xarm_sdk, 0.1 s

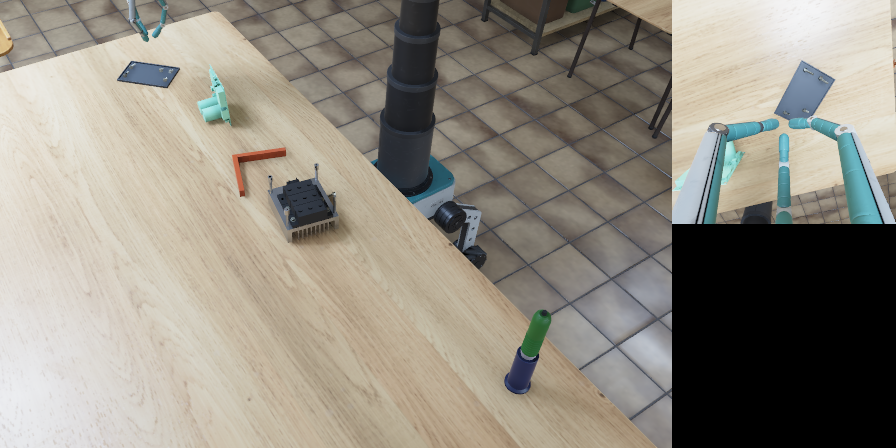R 610 -355 155, -1 1 -100, -74 -67 0, 16, tips 0 -15 200, 13 7 200, -12 7 200. Base. Camera 1097 1276 1141, -38 -58 -72, -84 54 1
arm.set_servo_cartesian([610.1, -355.0, 155.4, 179.8, 0.6, -47.9])
arm.set_gripper_position(77)
arm.move_thumb(0.0, -14.8, 199.7)
arm.move_index(12.5, 7.2, 199.8)
arm.move_middle(-11.9, 6.9, 199.7)
base.move(0.0, 0.0, 0.0)

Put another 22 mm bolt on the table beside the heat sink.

arm.set_servo_cartesian([611.2, -358.8, 152.8, 180.1, 0.9, -47.7])
arm.set_gripper_position(79)
arm.move_thumb(0.0, -14.9, 200.0)
arm.move_index(12.4, 7.4, 199.9)
arm.move_middle(-12.7, 7.1, 199.9)
base.move(0.1, -49.7, 0.0)
